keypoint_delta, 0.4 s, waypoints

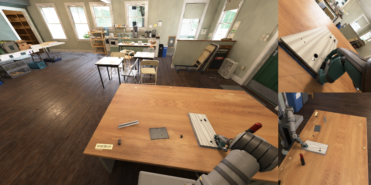R 578 716 328, 0 100 3, 14 -3 99, 19, tips 14 17 91, 14 61 92, 6 37 58. Base. Camera 734, 0 59 80, 100 0 0

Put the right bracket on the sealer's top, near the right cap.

R500491500501501504500501495t500501500i500501500m500500504
